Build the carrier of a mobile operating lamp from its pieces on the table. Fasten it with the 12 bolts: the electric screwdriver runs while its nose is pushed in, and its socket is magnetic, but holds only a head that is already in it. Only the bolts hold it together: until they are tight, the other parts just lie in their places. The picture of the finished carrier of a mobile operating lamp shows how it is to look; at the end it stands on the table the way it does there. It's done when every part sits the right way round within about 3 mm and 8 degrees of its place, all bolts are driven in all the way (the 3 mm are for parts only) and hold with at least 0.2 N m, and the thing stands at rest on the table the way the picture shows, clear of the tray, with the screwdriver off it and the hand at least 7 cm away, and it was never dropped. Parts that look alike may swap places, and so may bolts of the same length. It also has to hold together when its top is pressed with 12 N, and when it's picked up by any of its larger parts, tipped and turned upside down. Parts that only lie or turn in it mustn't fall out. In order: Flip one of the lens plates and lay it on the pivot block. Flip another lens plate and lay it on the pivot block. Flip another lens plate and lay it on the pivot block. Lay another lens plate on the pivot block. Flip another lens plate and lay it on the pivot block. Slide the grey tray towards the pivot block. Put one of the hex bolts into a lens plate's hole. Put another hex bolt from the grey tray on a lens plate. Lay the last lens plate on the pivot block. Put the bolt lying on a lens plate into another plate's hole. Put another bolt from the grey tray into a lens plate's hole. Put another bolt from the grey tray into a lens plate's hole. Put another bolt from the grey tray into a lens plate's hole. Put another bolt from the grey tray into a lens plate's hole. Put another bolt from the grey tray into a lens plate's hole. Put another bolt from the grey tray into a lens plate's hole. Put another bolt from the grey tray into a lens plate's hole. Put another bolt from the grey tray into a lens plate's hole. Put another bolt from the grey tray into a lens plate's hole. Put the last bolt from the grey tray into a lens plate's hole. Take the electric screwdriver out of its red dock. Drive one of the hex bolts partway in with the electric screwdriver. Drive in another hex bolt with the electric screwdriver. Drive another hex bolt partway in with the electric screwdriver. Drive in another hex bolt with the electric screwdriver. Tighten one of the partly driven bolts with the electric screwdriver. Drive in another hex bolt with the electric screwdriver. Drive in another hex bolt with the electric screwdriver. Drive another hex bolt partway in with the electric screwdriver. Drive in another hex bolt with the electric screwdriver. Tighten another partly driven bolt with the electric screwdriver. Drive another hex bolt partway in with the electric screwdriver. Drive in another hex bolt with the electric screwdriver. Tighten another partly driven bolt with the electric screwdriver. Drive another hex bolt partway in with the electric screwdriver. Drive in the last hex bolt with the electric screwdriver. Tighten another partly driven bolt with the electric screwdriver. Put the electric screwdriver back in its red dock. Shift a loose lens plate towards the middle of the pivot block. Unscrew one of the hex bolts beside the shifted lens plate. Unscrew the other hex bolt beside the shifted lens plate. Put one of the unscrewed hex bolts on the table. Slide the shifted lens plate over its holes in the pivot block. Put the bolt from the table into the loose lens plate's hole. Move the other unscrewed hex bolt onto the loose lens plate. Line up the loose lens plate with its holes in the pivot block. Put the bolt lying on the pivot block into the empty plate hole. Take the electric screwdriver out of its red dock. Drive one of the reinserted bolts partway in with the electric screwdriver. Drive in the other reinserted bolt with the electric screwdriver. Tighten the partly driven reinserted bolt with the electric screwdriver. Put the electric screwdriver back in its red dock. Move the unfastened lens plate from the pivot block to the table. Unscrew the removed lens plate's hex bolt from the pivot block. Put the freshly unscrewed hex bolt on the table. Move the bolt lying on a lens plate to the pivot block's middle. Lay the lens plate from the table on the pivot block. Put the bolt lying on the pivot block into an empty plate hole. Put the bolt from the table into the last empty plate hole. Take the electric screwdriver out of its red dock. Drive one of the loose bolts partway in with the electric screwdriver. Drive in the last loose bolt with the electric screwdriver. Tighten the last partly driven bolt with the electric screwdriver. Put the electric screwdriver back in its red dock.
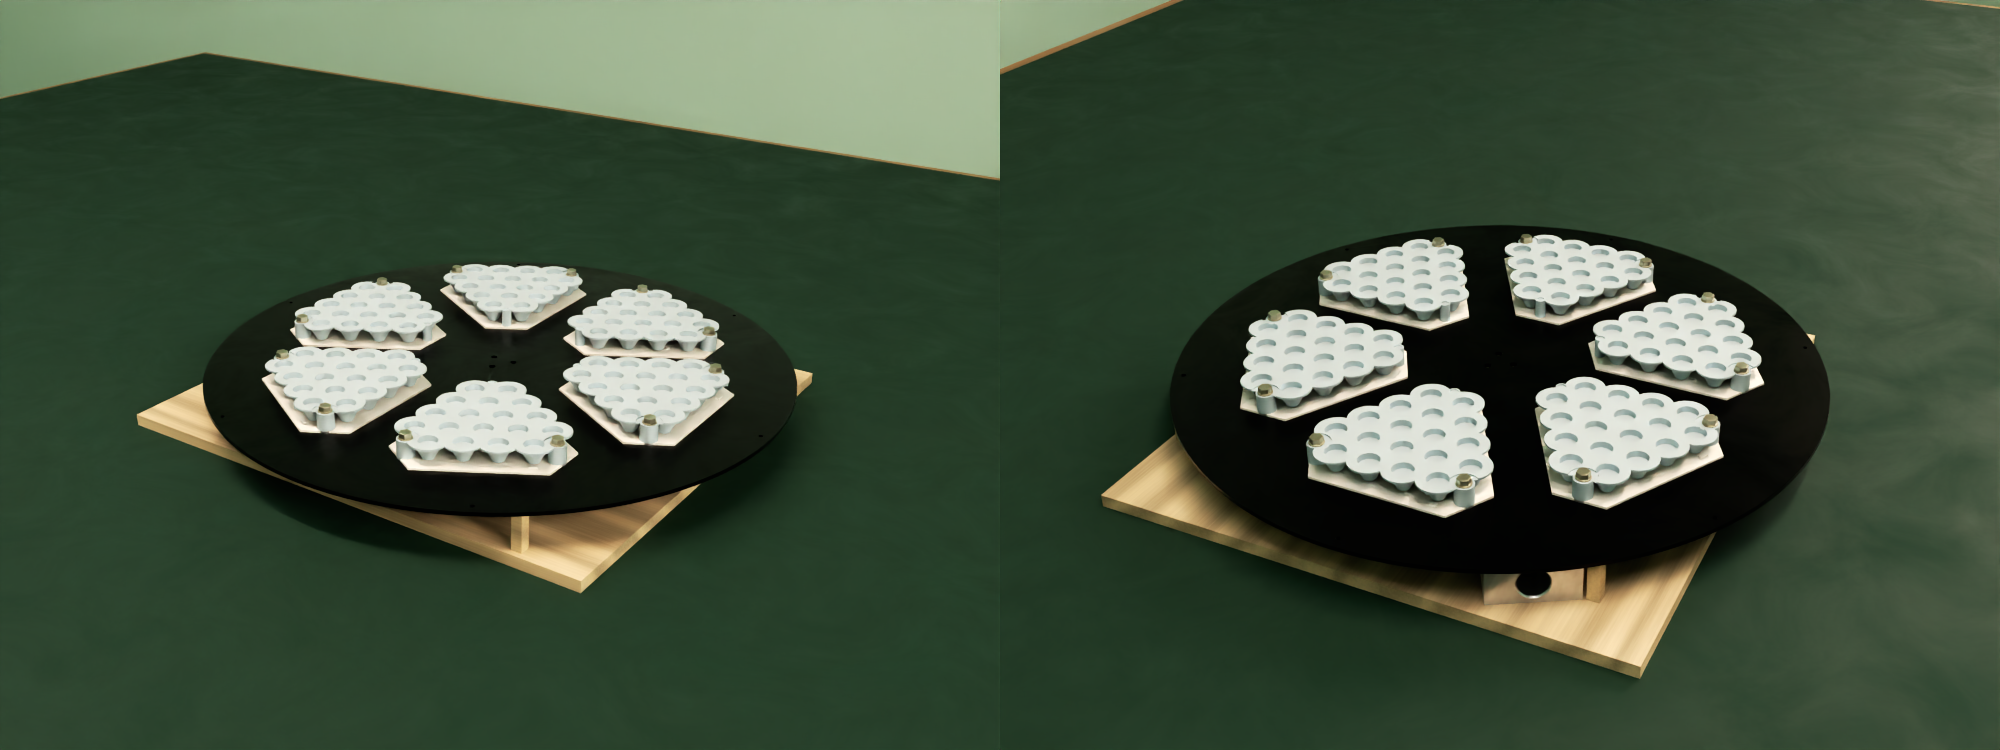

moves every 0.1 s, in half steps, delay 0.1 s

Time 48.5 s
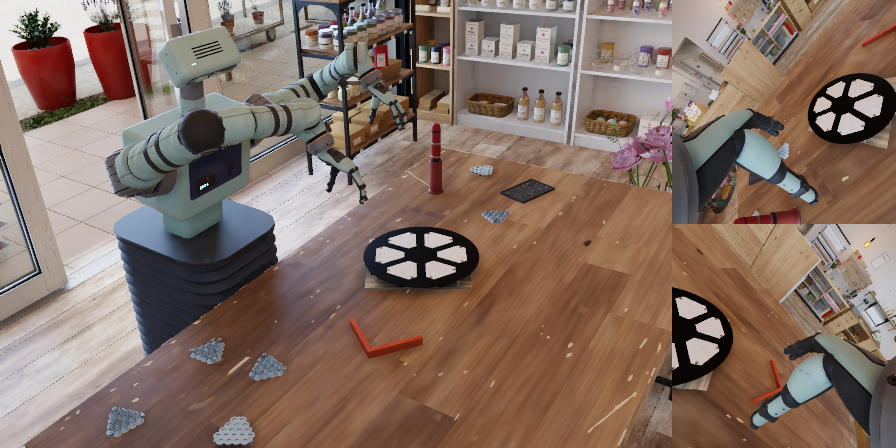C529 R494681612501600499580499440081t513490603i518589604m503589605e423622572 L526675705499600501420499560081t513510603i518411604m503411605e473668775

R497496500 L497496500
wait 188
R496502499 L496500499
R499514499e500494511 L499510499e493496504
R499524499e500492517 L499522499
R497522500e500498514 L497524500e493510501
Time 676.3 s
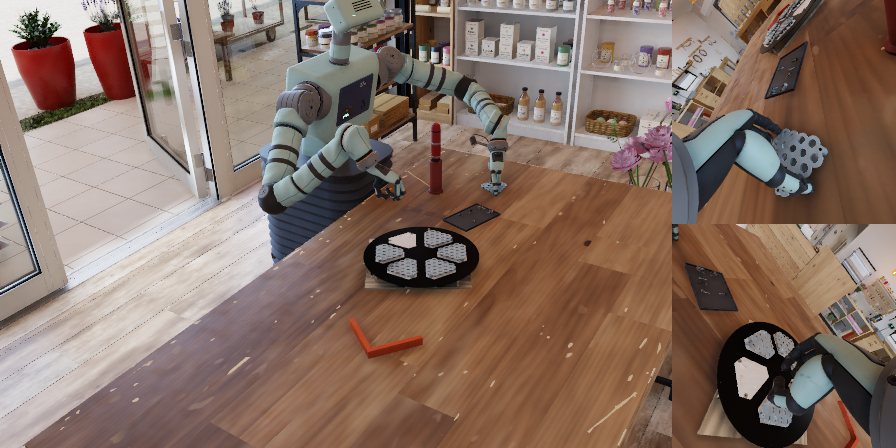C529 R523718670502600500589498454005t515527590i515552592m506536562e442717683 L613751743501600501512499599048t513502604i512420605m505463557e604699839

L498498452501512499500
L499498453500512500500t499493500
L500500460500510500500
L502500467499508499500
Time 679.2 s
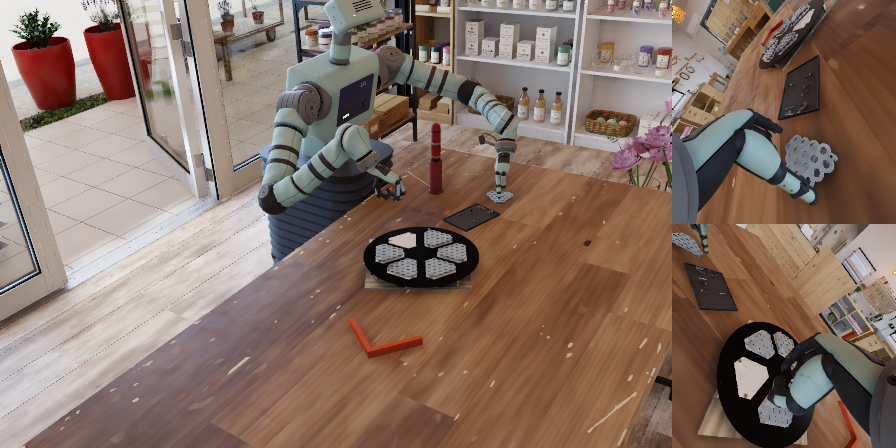C529 R523718670502600500589498454005t515527590i515552592m506536562e442717683 L613744728502600501524498597060t512511603i513413605m505464562e604696823

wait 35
Rt500497504i499504505m499500504
Rt500487511i499515512m499502517
Rt500476514i500528513m498519535
Rt499469510i502530507m498546538
Rt499476504i504522501m499546526
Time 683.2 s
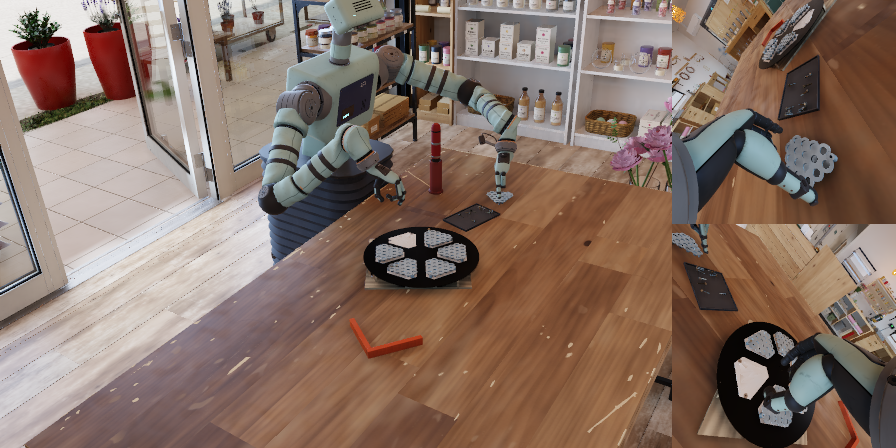C529 R523718670502600500589498454048t515505604i514579606m503552597e442717683 L613744728502600501524498597060t512511603i513413605m505464562e604696823

Rt498486499m500536508
Rt499493498m500518500
Rt499497499
Rm500503500
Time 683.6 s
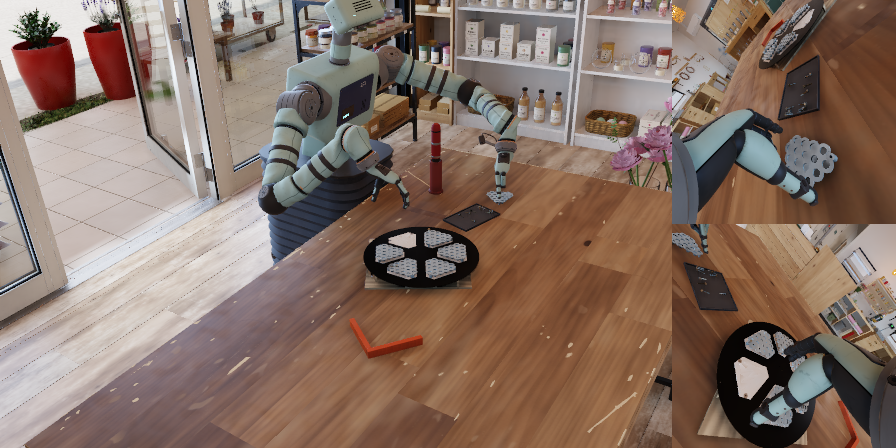C529 R523718670502600500589498454081t513490603i518588605m503589605e442717683 L613744728502600501524498597060t512511603i513413605m505464562e604696823

hold
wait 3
R503496506 L499492504
R514498514500496500500 L499482504
R529500524500490500500 L500468508500496500500
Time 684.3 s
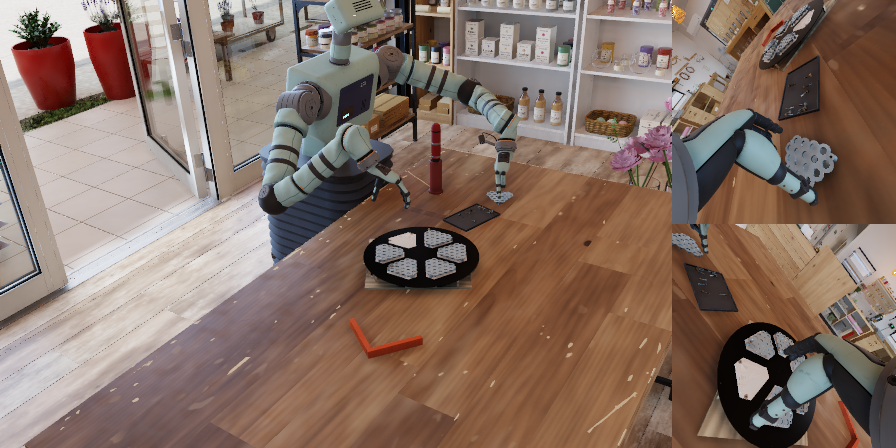C529 R524718671502600500590498455081t513489603i518588605m503590605e443717682 L613743729502600501524498597060t512511603i513413605m505464562e605696824

R548504537500484500500e548512498 L504454521500488500500
R563508550499480499500 L504450535500480500500
R573510557499478499500 L505458551499472501500
R577512559501478499500e578518508 L508466559499466501500
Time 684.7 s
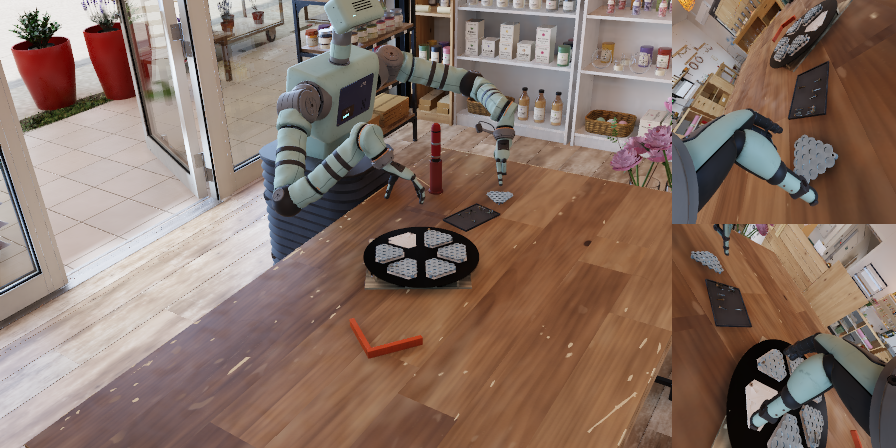C529 R537720681502600499595498469081t513489603i518588605m503589605e455719682 L614734736502600501509499600060t512511603i513413605m505464562e607690833

R580512556501478499500 L511470562501464501500
R581512555500476497500e582518518 L512472561501464501500
R581512555500476497500 L511472560500464500500
R580512556500478497500e577512528 L509472558500464500500
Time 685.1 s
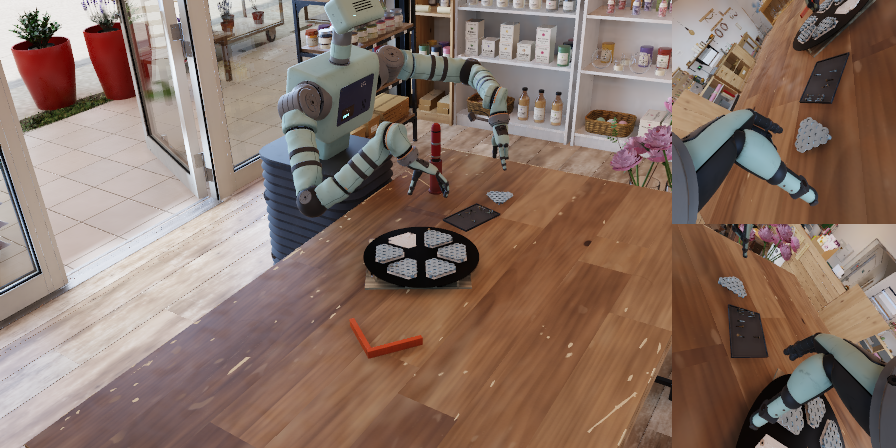C529 R555724693502600500599498486081t513489603i518588605m503589605e473722685 L618728750501600501480499598060t512511603i513413605m505464562e608683847

R577514559500478497500 L508472559501464501500
R577516562500476497500 L506472558501464501500
R579516557501478499500e572504536 L506470558500462500500
R576516552501480499500 L505470559500464500500
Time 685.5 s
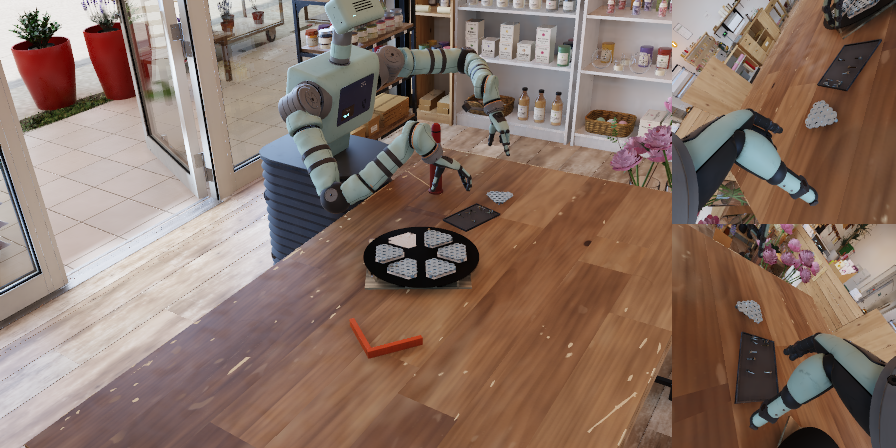C529 R573728706502600501600498503081t513489603i518588605m503589605e489723692 L620722763501600501453500588060t512511603i513413605m505464562e605676859

R574522550500482497500 L506472558501466501500
R573528552500484497500 L507476552501468501500
R572530553500486497500 L504482538500476500500
R572530553500486497500 L500488523500486500500
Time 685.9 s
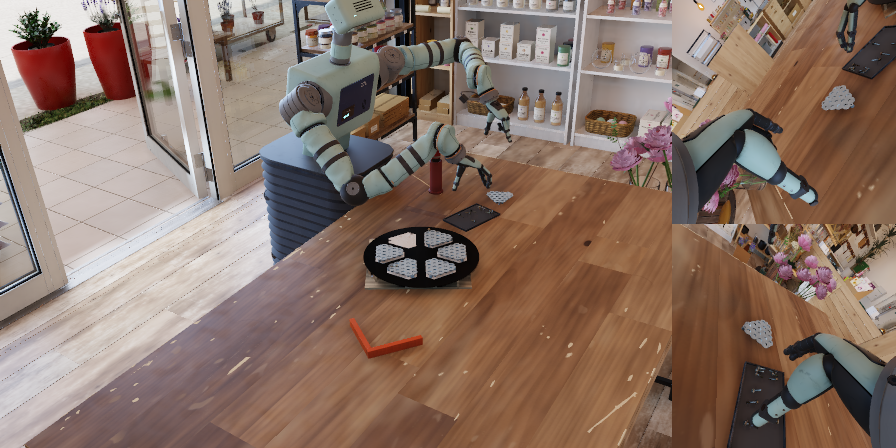C529 R590734718502600501599498516081t513489603i518588605m503589605e502721700 L622717775500600501434500575060t512511603i513413605m505464562e602669868

R570532552500486497500e552476530 L498494510501494501500
R570534552500488497500e552458513
R567532549500488497500e555446505
R560526542500488497500
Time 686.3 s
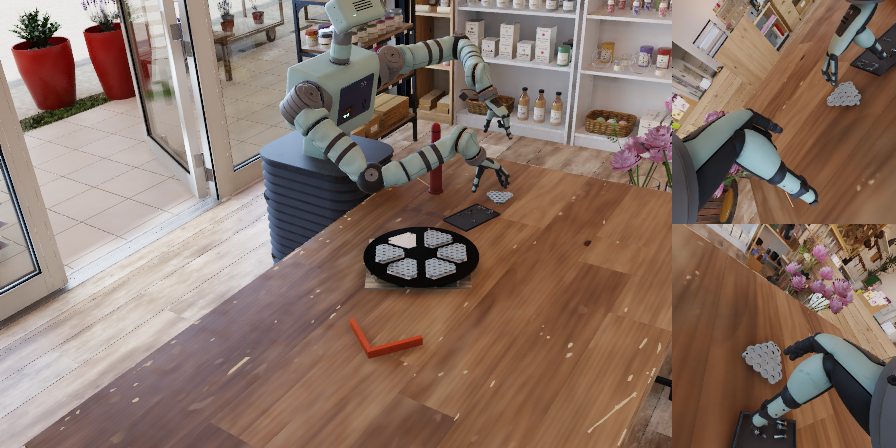C529 R606742729502600501596498526081t513489603i518588605m503589605e515713704 L622717776500600501432499573060t512511603i513413605m505464562e602668868

R544516527501492496500
R525508517501496496500
R508500509
hold
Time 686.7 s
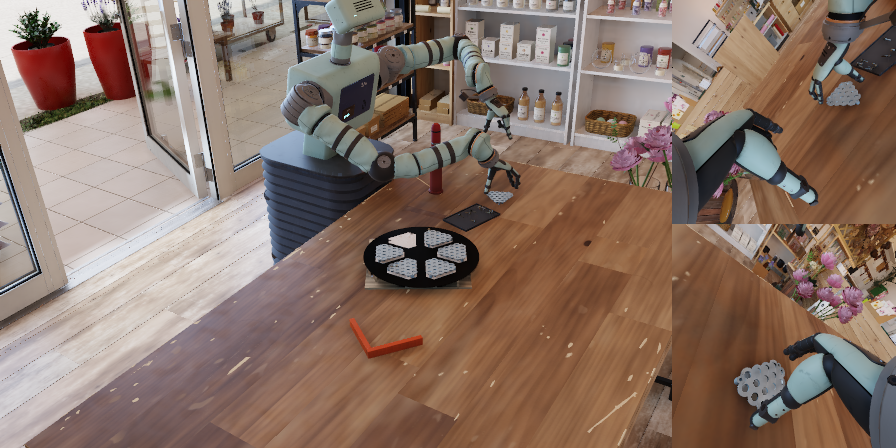C529 R613745734503600501595497530081t513489603i518588605m503589605e520709709 L622717776500600501432499573060t512511603i513413605m505464562e602668868

R497498500
hold
hold
hold
hold
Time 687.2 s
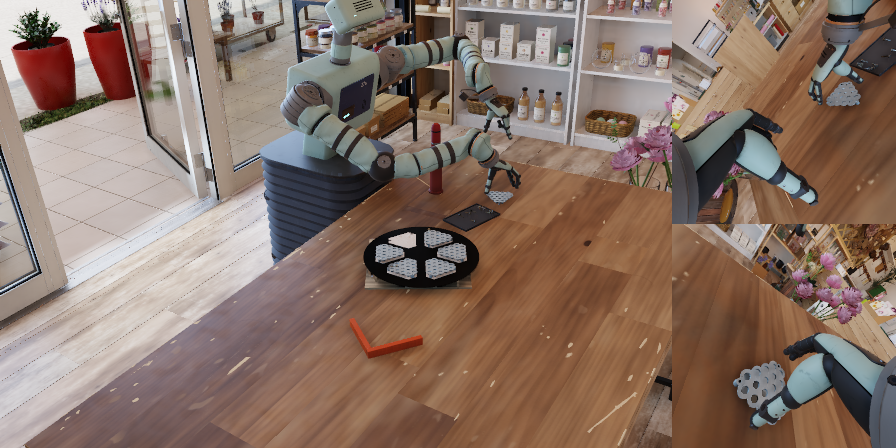C529 R613745734504600501595496530081t513489603i518588605m503589605e520710709 L622717776500600501432499573060t512511603i513413605m505464562e602668868

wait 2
Rt500502501i500499500m500498500
R497498500t500506501i500496501
R496502499t500515504i500490503m500495501
R497506497501498501500t500501500i500503499m500499500
R499506496
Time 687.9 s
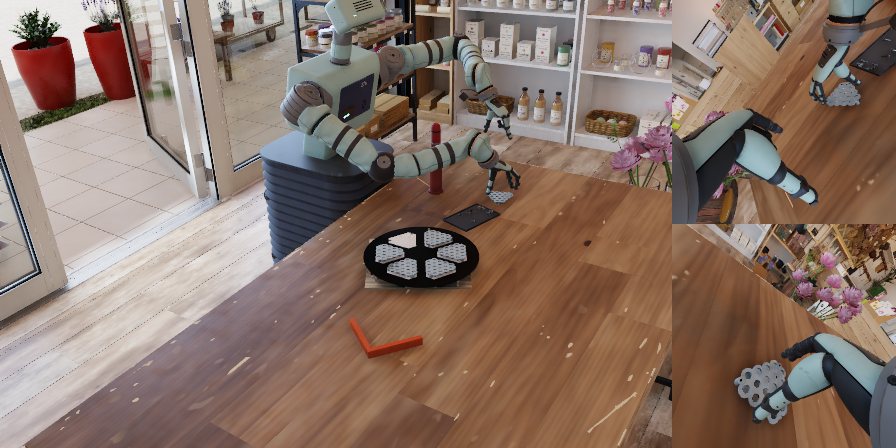C529 R613747733503600502595497531072t513498606i517580607m503586606e520710709 L622717776500600501432499573060t512511603i513413605m505464562e602668868

R497506497
R496508496
R494506497
R494506500
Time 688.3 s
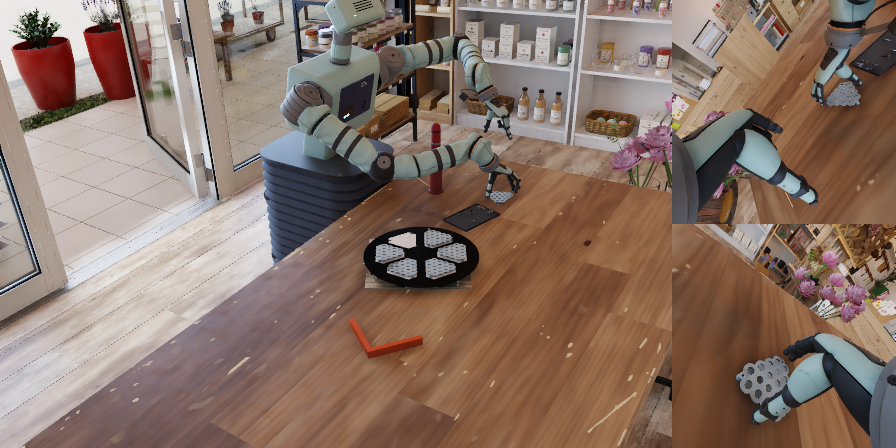C529 R613749733503600502595497531081t513493604i517587605m503587605e520710710 L622717776500600501432499573060t512511603i513413605m505464562e602668868

R497506500
R499506501
R497506500
R494508500
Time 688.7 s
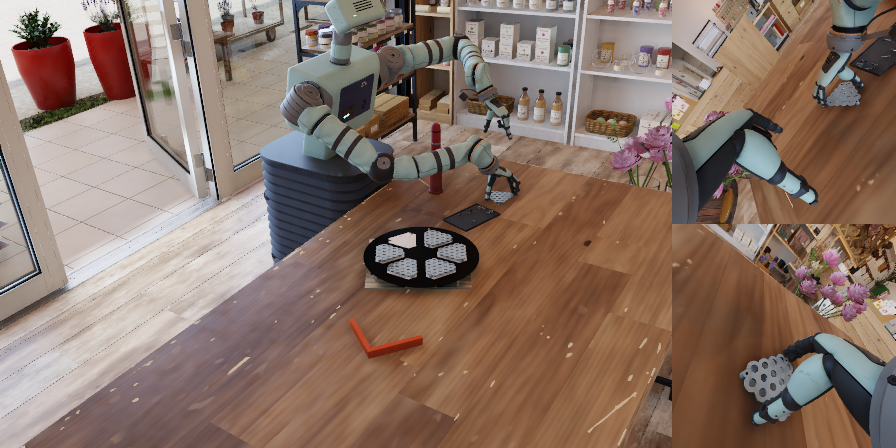C529 R613751733503600502595497531081t513492604i517587605m503587605e520711710 L622717776500600501432499573060t512511603i513413605m505464562e602668868

R494506500
R497496500
hold
hold
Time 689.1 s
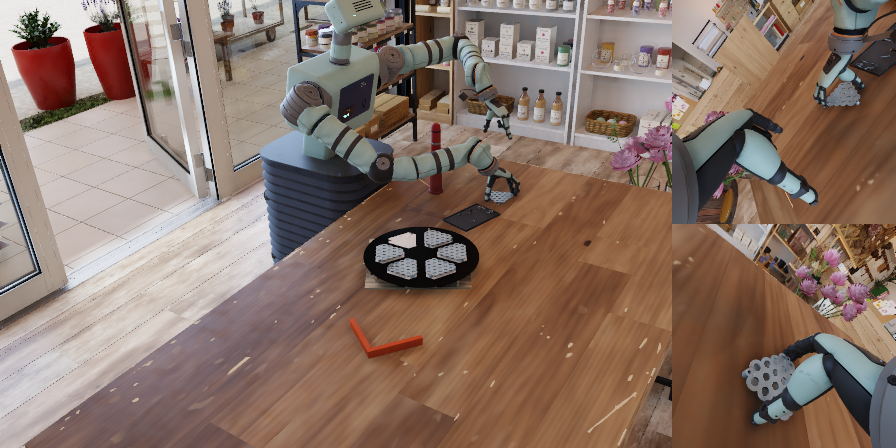C529 R613751733503600502595497531081t512492604i517587605m503587605e520711710 L622717776500600501432499573060t512511603i513413605m505464562e602668868

R496496499
hold
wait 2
Rt500505501i500496501m500498500
R496498501t500511501i500491501m500492500
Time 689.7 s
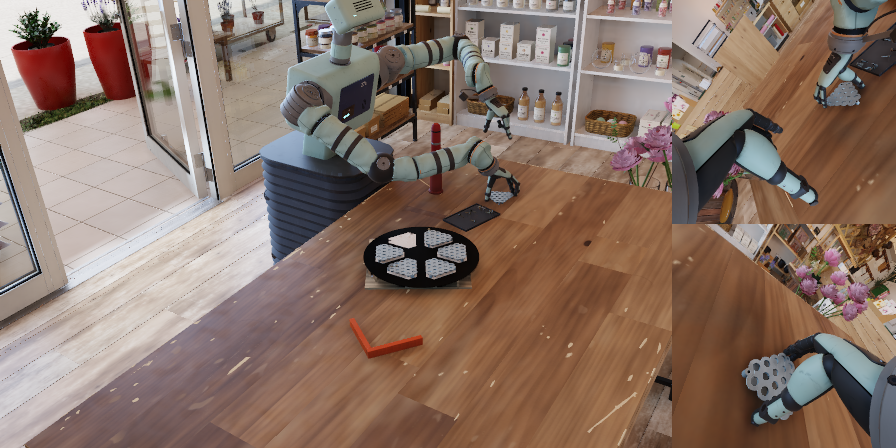C529 R613751733503600502595497531081t512493604i517587605m503587605e519711710 L622717776500600501432499573060t512511603i513413605m505464562e602668868

R496500501t500515501i500487500m500488500
Ri500489500m500488500
Rt501500500i500503500m500488500
Rt501505501i500499501m501500500
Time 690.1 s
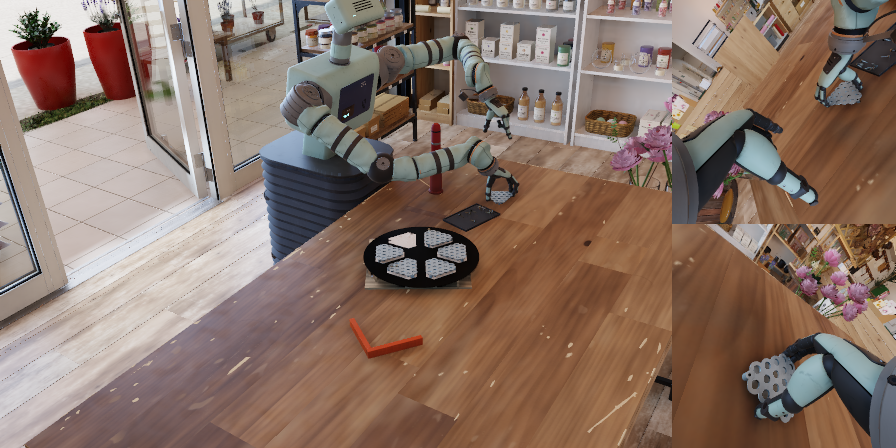C529 R612751733503600502595497531069t512498604i518580605m503579605e519711710 L622717776500600501432499573060t512511603i513413605m505464562e602668868

Rt501507501i500496501
Rt500509501i500494500m501502500
Rt500508501
Ri499496500m500499500
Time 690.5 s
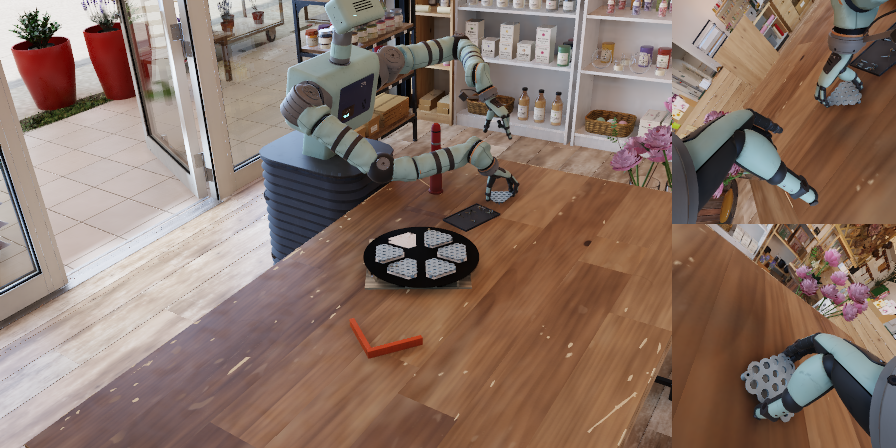C529 R612751733503600502595497531070t513497604i518580605m503580605e519711710 L622717776500600501432499573060t512511603i513413605m505464562e602668868

hold
hold
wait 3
Ri500497501
Rt500507501
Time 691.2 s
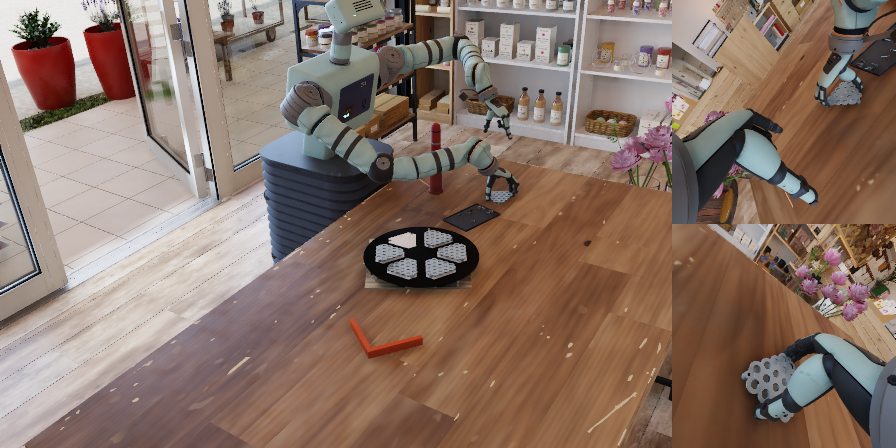C529 R612751733503600502595497531070t513497604i518580605m503580605e519711710 L622717776500600501432499573060t512511603i513413605m505464562e602668868

R499498499t500506501m500500501
Ri499497500
R499494499
R499486499t500505501
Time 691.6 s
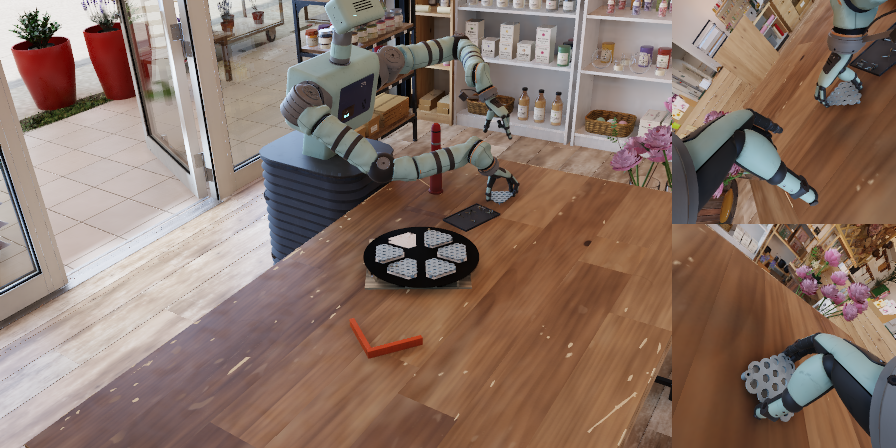C529 R613751733503600502595497531070t513498604i518580605m503580605e520711710 L622717776500600501432499573060t512511603i513413605m505464562e602668868

R497474500
R493462499i500497501
R486454494500496500500
R468460476500490500500
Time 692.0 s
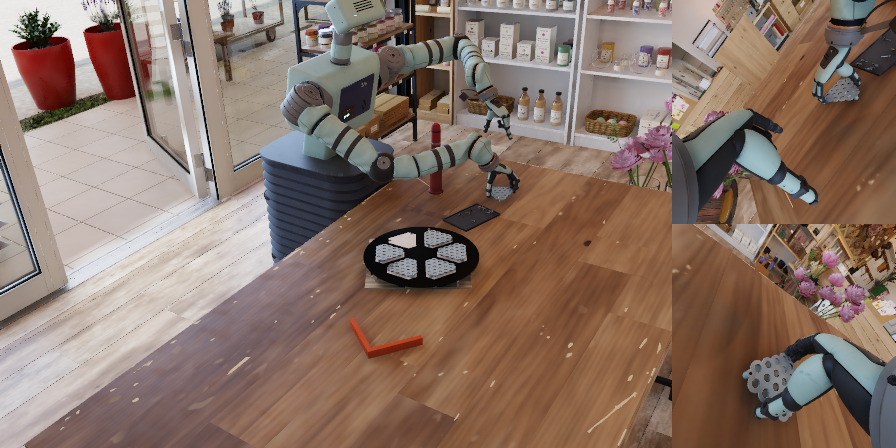C529 R612745732503600502595497531070t513498605i518581605m503581606e519710708 L622717776500600501432499573060t512511603i513413605m505464562e602668868

R447470457500486500500t500504500
R428482444500482500500
R417490435500480500500
R412492433501478501500i499497500
